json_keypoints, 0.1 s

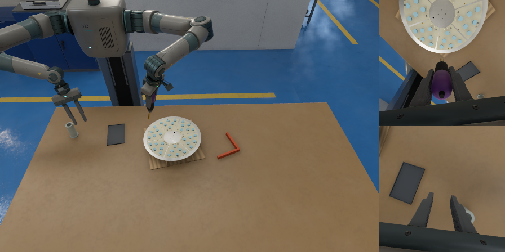R 543 -83 128, 31 25 -92, 34 -93 -14, 40. L 557 307 258, -22 -19 -96, 88 -46 -11, 35. Base. Camera 1496 468 1109, -67 2 -74, 3 100 0
{"right": {"points": [506.1, -112.6, 238.2, 533.2, -54.6, 132.3, 553.4, -110.6, 123.9]}, "left": {"points": [582.7, 329.9, 372.9, 580.9, 293.9, 255.1, 532.3, 319.5, 261.0]}, "base": [0.0, 0.0, 0.000]}

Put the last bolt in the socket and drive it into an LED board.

{"right": {"points": [521.0, -172.2, 241.8, 541.6, -121.8, 130.7, 553.3, -180.2, 122.6]}, "left": {"points": [542.6, 342.5, 374.6, 535.8, 323.5, 255.9, 518.0, 332.7, 257.1]}, "base": [0.0, 0.1, 0.000]}
